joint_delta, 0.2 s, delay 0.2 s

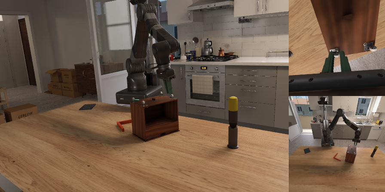R joints -49 45 70 11 66 -98, 449 413 224, -14 11 -98, -61 -79 0, 14. Torso joints 495. Base. Camera 1615 877 503, -86 -45 -23, -45 89 -7

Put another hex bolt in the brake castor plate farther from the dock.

R511463533492520545506 B500500500
